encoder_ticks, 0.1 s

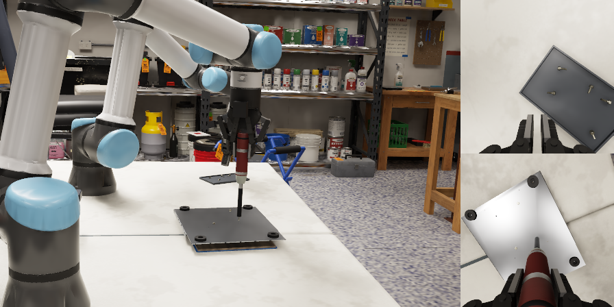R joints 33 13 94 107 90 -34, 463 4 219, -1 0 -100, 92 -39 -1, 32. L joints -30 11 116 112 90 -59, 494 520 84, -23 -12 -97, 46 86 -21, 8. Camera 232 -1391 485, 14 97 -19, 99 -13 4
2425,2198,3119,3265,3069,1663,32,1706,2175,3370,3324,3076,1379,8

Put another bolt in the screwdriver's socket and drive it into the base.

2425,2198,3118,3264,3070,1663,22,1653,2145,3434,3472,3064,1209,9
